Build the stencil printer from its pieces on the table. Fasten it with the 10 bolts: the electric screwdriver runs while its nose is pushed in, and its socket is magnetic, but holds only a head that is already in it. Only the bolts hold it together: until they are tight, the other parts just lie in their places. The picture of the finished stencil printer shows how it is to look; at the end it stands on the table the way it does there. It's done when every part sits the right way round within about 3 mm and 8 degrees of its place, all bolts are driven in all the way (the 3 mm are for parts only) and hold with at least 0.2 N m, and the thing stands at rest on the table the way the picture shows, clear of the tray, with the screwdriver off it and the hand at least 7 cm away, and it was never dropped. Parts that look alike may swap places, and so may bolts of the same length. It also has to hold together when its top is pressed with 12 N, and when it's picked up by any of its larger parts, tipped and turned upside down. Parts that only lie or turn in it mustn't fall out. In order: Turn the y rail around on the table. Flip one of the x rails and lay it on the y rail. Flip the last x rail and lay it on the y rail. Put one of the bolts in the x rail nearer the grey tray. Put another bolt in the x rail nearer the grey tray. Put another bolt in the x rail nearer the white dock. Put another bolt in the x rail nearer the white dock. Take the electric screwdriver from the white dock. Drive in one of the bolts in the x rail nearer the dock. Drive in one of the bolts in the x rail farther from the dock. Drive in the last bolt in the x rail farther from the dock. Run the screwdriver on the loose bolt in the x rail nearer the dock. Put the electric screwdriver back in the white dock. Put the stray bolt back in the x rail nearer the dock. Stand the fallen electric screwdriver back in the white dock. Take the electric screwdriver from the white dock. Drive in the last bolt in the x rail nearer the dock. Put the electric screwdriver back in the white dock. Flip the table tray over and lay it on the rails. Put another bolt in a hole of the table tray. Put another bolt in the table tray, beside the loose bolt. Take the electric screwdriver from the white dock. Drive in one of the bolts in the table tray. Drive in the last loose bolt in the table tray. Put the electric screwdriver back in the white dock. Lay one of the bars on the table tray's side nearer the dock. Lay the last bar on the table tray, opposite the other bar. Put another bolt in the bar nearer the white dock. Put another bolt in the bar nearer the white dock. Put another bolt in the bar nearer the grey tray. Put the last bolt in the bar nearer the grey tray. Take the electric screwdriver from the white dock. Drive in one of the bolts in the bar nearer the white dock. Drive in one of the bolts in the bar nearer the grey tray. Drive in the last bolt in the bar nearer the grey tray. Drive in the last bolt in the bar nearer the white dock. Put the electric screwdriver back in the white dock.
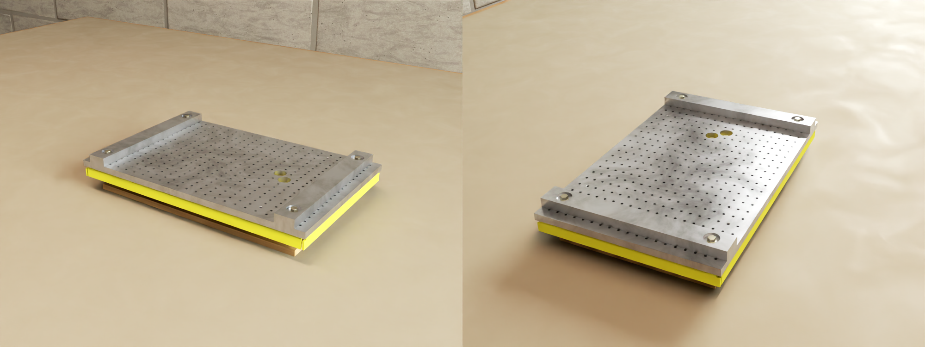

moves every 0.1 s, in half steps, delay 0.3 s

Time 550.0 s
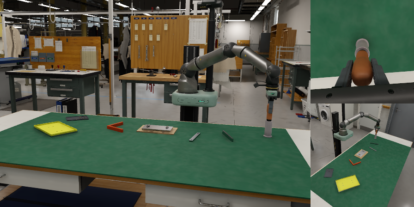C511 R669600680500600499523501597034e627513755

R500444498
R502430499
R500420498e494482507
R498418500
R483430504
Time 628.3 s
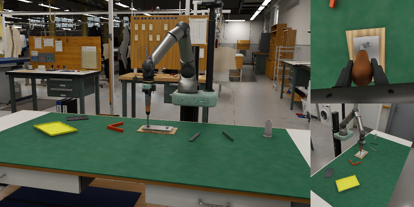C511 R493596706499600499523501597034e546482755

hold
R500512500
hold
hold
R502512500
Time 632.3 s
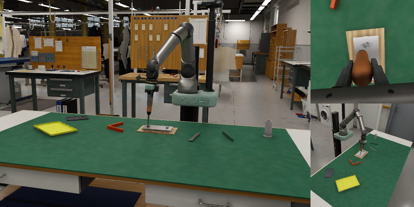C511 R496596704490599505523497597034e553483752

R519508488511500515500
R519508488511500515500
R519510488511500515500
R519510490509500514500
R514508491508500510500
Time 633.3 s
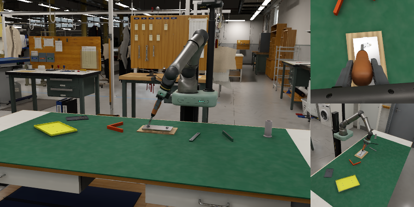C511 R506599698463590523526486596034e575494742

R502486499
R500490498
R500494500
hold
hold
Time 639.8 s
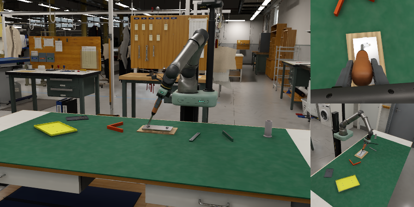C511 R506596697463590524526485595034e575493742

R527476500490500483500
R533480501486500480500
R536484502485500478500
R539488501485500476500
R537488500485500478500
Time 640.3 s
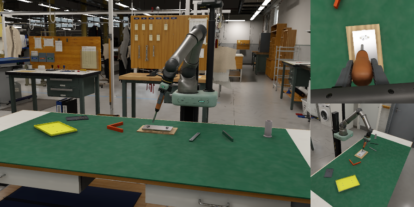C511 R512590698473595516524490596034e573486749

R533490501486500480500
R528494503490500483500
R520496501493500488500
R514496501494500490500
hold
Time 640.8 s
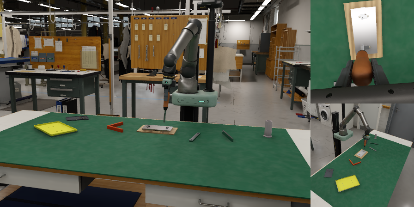C511 R521587698494600503523499597034e566477758

R502498500
hold
hold
hold
hold
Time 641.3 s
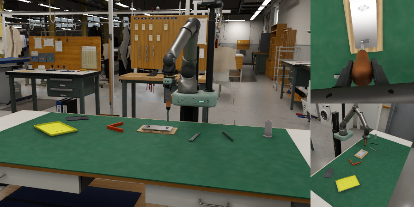C511 R524587698499600499523501597034e564475761

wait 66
R500500500
R498506501
R495514503
R493524503
R491526502e500512484
R493520503
R496512501
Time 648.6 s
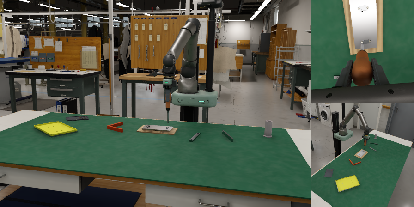C511 R523589699499600499523501597034e563476760

hold
hold
hold
hold
hold
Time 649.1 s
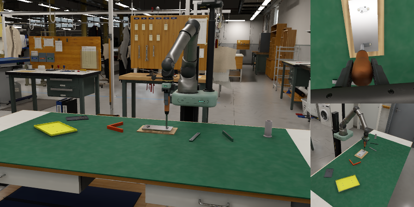C511 R522594699499600499523501597034e563478757

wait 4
R500500500
R500502500
R500502500
R500502500
R502504500
hold
R502506500
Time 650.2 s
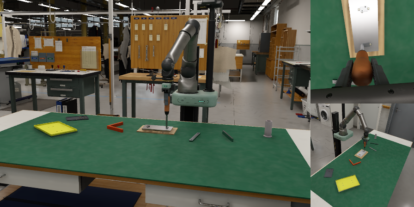C511 R522594699499600499523501597034e563478757

hold
R500506498
hold
hold
hold
R500506500
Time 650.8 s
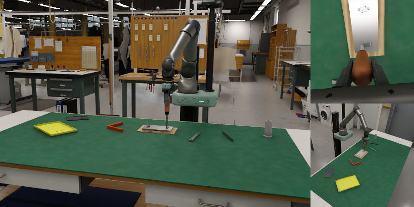C511 R522594699499600500523501597034e563478757

R500508500
R502508500
R502508500
R502508500
R500510500
hold
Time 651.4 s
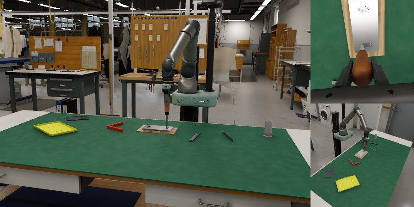C511 R522595699499600500523501597034e563478756

hold
R502508500
hold
R502510500
hold
R500512500
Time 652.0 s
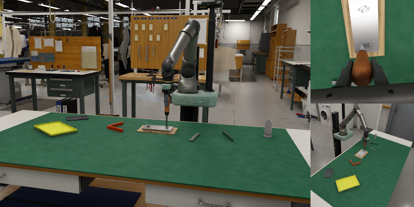C511 R522595699499600499523501597034e563479756

hold
R502512500
R502514500
hold
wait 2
R502516500
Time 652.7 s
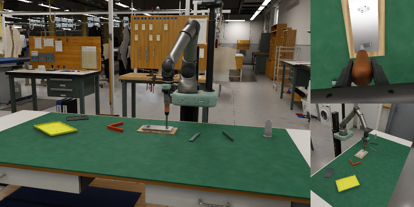C511 R522595699499600499523501597034e563479756

hold
R500518498
hold
R502518500
hold
R502520500
hold
R502522500
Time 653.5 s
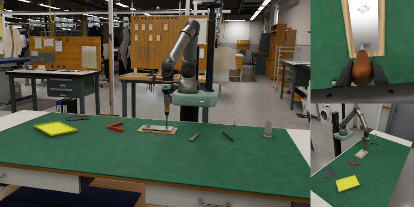C511 R522595699499600500523500597034e563479756

hold
hold
R500524500
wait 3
R502526500
hold
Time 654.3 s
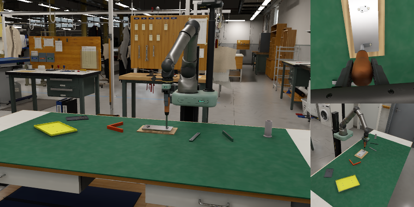C511 R522595699499600500523501597034e562479756

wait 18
R502524500
R501522502
R501518502
R502512500
R502508500
R502502500
R502500500
hold
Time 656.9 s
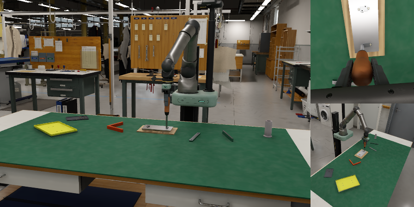C511 R522595699499600499523501597034e563479757

R500504500
hold
hold
hold
hold
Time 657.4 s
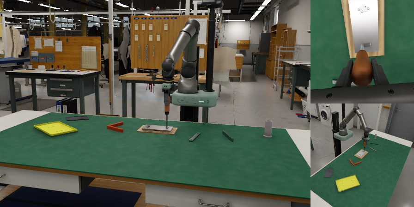C511 R522594699499600499523501597034e563478757

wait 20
R502504500
hold
R504504499
hold
hold
hold
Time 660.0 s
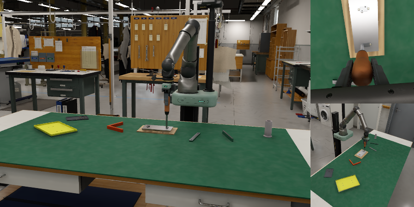C511 R522594699499600499523501597034e563478757

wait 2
R502506500
hold
R502508500
hold
R500508500
hold
R502508499
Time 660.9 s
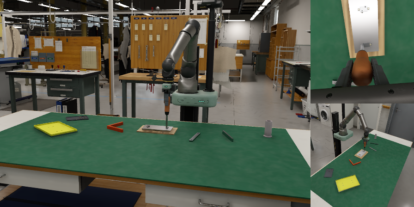C511 R522594699498600499523501597034e563478757

hold
R502510500
hold
hold
R502510500
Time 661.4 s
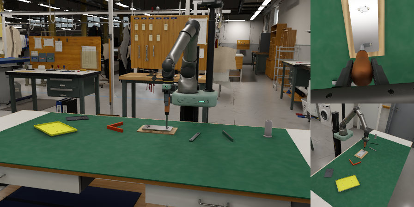C511 R522595699499600500523501597034e563478756

hold
hold
R502512500
hold
hold
hold
R502514500
hold
R502516500
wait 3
R500518500
hold
R502520500
R502520500
hold
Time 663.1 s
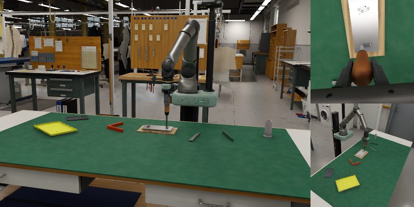C511 R522595699499600499523501597034e562479756

hold
R502522500
hold
hold
R500524500
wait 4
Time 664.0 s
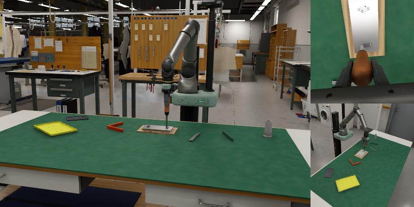C511 R522595699499600499523501597034e562479756

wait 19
R502520500
R502516500
R502512500
R502506500
R502502500
R501500502
hold
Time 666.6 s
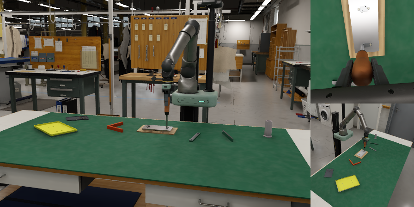C511 R522595699499600499523501597034e562479757

hold
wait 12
R500504500
hold
hold
hold
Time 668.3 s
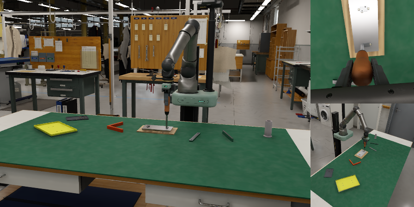C511 R522594699499600499523501597034e562478757

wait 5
R502504500
hold
R504504501
hold
R503504503
hold
R504506501
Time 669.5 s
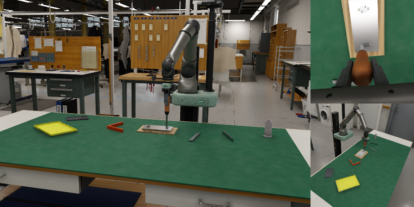C511 R522594699499600499523501597034e562478757

hold
R502506500
hold
R502506500
hold
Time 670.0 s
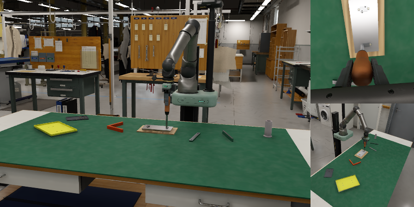C511 R522594699498600499523501597034e563478757

R502508500
hold
R502508500
R502510500
hold
hold
